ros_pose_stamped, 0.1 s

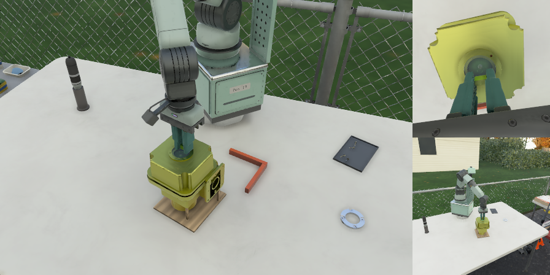R 284 360 218, -1 0 -100, 49 -87 0, 18. Camera 514 995 810, -32 -69 -65, -91 42 0
pose: {position: {x: 0.2844, y: 0.3596, z: 0.2178}, orientation: {x: -0.967, y: -0.254, z: 0.003, w: 0.001}}
gripper: {position: 0.0177}

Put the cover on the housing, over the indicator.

pose: {position: {x: 0.2852, y: 0.3591, z: 0.2178}, orientation: {x: -0.967, y: -0.256, z: -0.002, w: -0.001}}
gripper: {position: 0.0000}
